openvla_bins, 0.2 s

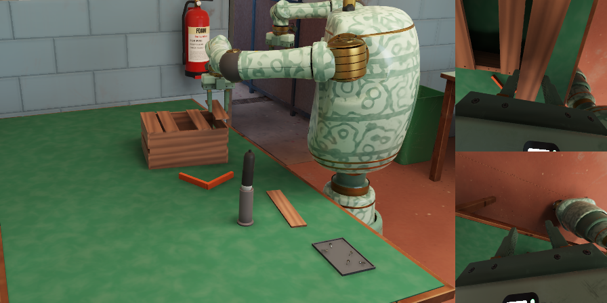R 214 -374 2191, -2 93 37, 84 22 -51, 57. L -34 -153 1834, -1 93 36, 98 -6 19, 46. Base. Camera 741, 2 -93 -37

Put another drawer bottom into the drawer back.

128 128 128 128 128 128 133 126 128 155 128 121 125 91 128 128 128
